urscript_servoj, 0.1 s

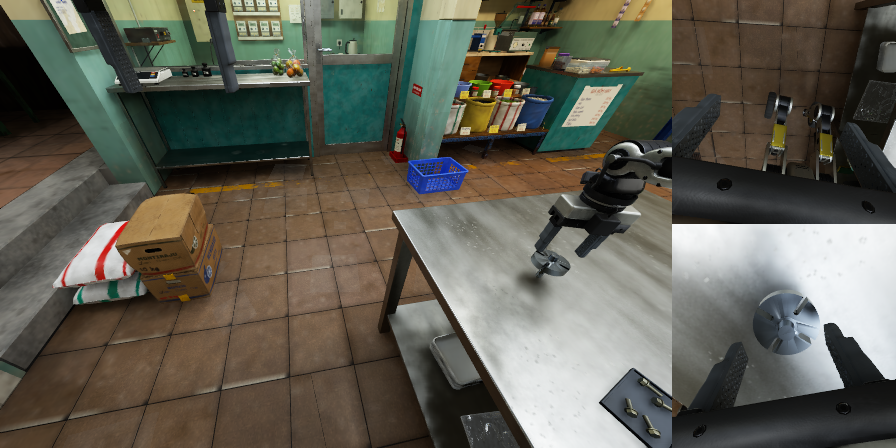R joints 101 58 -121 59 -73 75 9, 501 -498 100, 0 0 -100, -20 -98 0, 71. L joints 125 31 -91 72 -65 115 -134, 459 189 430, 0 0 -100, 0 -100 0, 110. Torso joints 362. Base. Head 0 40. Camera 125 0 485, 77 0 -64, 0 -100 0
servoj([1.7639, 1.0076, -2.1137, 1.0247, -1.2775, 1.3061, 0.1549]) # right
rq_move(91) # right
servoj([2.1898, 0.5471, -1.5947, 1.2524, -1.1351, 2.0080, -2.3401]) # left
rq_move(0) # left
set_torso([0.362])
set_base([0.000, 0.000, 0.0000])
set_head([0.0017, 0.6986])

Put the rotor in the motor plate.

servoj([1.7577, 1.0064, -2.1129, 1.0188, -1.2758, 1.3023, 0.1503]) # right
rq_move(148) # right
